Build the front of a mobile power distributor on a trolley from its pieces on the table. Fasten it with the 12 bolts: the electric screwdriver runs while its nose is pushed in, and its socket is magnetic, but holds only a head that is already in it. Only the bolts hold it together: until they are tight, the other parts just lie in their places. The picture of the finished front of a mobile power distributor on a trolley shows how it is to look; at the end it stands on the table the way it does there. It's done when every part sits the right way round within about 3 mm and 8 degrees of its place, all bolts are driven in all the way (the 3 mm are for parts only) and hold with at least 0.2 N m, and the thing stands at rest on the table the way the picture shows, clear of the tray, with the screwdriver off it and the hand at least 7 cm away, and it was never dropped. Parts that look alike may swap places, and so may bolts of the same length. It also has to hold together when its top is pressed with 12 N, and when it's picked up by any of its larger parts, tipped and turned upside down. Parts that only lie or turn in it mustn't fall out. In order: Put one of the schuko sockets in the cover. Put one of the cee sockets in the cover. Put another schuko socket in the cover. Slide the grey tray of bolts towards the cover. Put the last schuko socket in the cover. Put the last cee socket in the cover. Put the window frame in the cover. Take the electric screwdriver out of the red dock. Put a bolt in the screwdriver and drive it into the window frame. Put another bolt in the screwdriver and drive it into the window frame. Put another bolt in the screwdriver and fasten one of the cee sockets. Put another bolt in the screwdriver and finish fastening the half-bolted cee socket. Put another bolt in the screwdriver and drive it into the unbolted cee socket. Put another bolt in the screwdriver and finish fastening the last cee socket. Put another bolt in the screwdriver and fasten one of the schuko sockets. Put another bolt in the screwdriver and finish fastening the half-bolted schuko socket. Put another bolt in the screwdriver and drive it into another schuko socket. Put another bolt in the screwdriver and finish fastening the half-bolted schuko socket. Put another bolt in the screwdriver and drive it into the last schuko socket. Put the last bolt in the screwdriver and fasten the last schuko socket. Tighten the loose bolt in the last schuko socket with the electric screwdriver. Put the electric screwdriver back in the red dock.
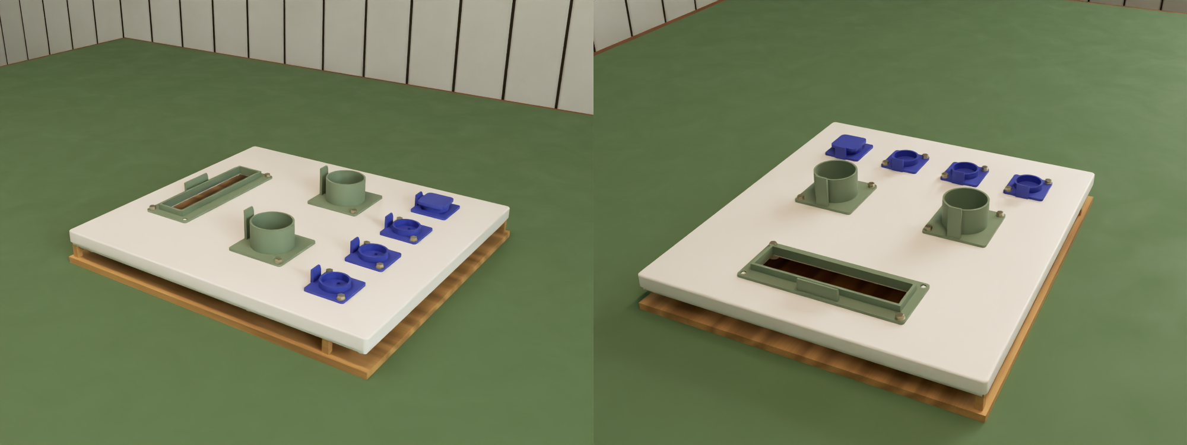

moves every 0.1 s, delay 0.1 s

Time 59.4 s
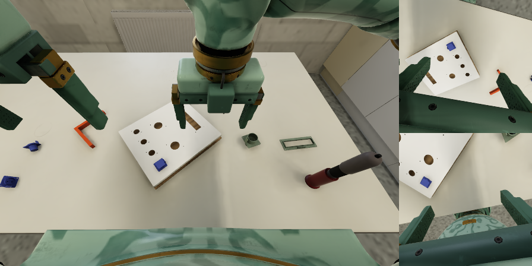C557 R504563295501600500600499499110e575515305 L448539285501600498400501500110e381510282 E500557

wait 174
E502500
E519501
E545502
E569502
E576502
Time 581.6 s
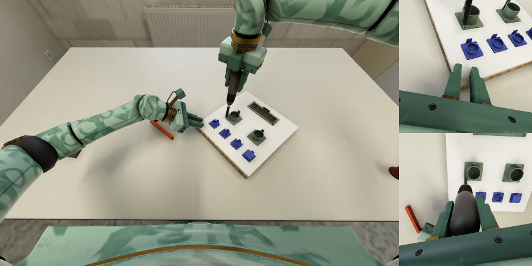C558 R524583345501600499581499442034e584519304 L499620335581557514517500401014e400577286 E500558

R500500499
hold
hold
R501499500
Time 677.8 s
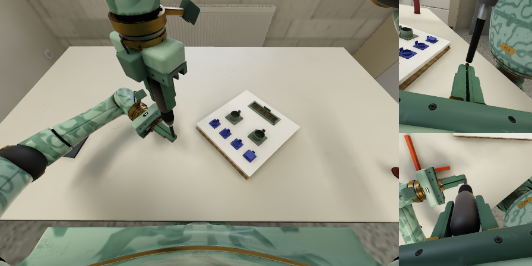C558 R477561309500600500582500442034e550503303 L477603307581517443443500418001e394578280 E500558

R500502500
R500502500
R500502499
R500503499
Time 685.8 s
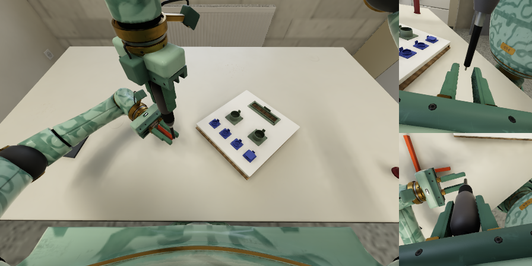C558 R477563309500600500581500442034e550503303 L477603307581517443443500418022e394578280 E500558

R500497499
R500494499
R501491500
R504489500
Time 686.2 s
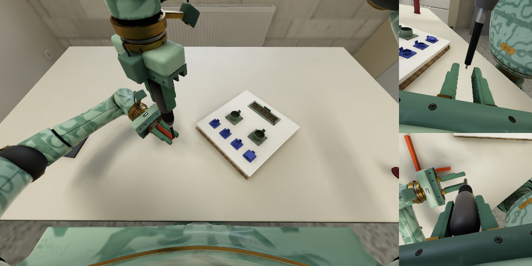C558 R477561309500600500582500442034e550502302 L477603307581517443443500418022e394578280 E500558

R510490501 L500499500
R519493501 L498498503
R530497503 L501499504501499502493
R541501505 L510500502502498504500
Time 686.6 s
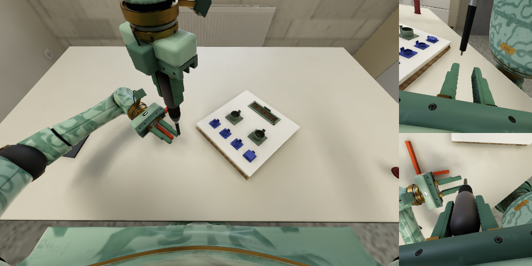C558 R485559310500600500582500442034e558501302 L477603308581518444443499418022e394578281 E500558

R548503506 L521501498503497506500
R552504506 L533502494504496508500
R553502506 L542504491505495510500
R553500507 L547503490505494510500
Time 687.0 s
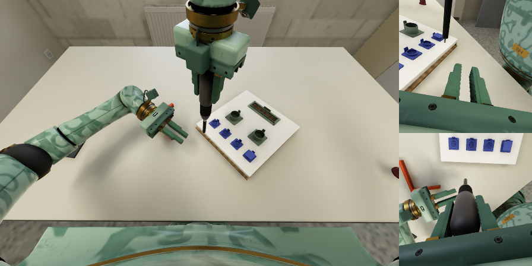C558 R506561313500600500582500442034e579502300 L489604307581530450448498415015e398579282 E500558

R553499508 L548503490506494510500
R552499509 L548504489506493510500
R552500510 L548506489506493509500
R552501511 L546509490505493509500
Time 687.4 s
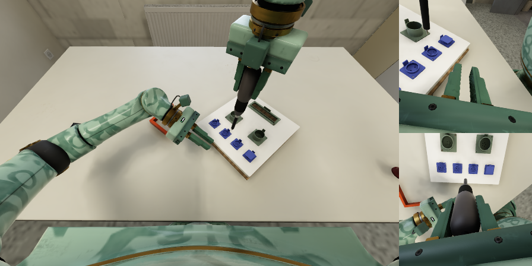C558 R529561317500600500582500442034e598504291 L510606302580545460456498410015e407582286 E500558

R551505510 L542513491505493508500
R549511507 L536516492505494507500e527508504
R545517504 L527518494504495505500
R538521501 L517519496502497503500
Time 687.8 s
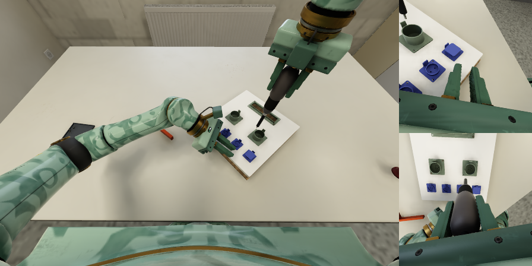C558 R550566320500600500581500442034e612509281 L525613299578555470464500407015e419585289 E500558

R529523499 L509517498501498502500
R519522498 L503513499
R511519498 L500509500
R505514498 L499506500
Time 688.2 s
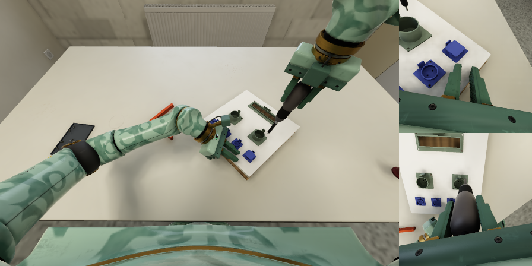C558 R559576320500600500582500442034e618515277 L527619299577557472466500406015e421587287 E500558

R501509499 L500503499
R500504500
hold
hold
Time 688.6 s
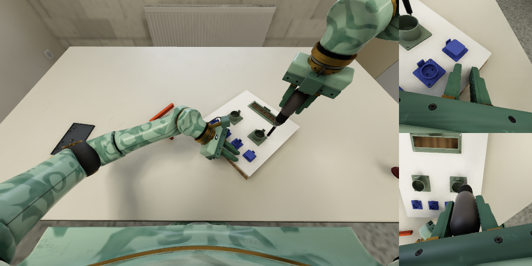C558 R560579320500600500582499442034e619516277 L528619299577556472466500406015e421587287 E500558

hold
hold
hold
hold
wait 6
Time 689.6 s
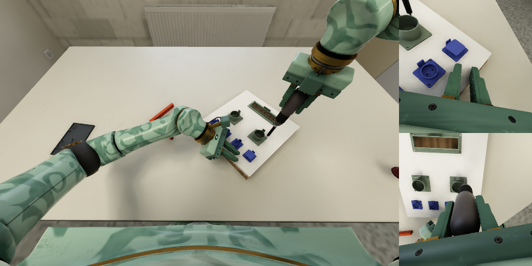C558 R560579320500600500581499442034e619516277 L528619299578556472466500406015e421587287 E500558

hold
hold
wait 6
R500500500
R500502500
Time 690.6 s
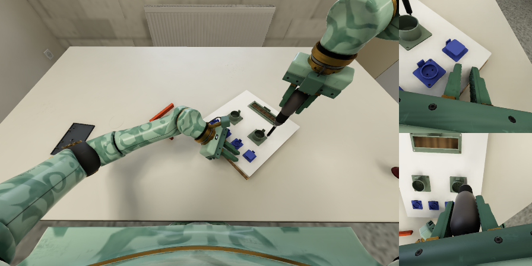C558 R560579320500600500582500442034e619516277 L528619299578556472466500406015e421587287 E500558

R499503499
R499502499
R500501500
R500501500
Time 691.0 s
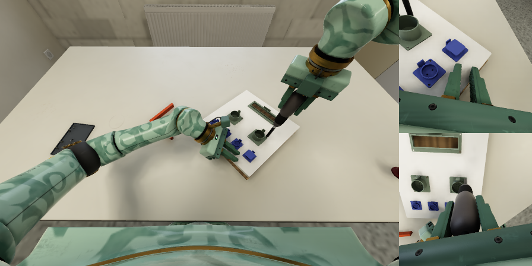C558 R560580320500600500581499442034e619517277 L528619299578556472466500406015e421587287 E500558

hold
R499500500
R499500500
hold
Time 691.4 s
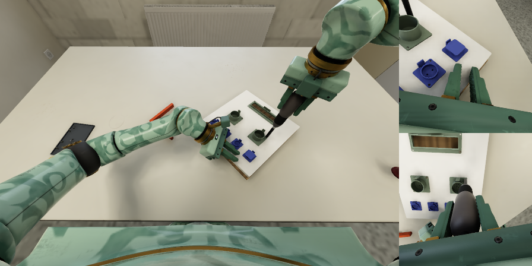C558 R559581320501600499581499442034e619517278 L528619299578556472466500406015e421587287 E500558

R500501499
hold
hold
hold
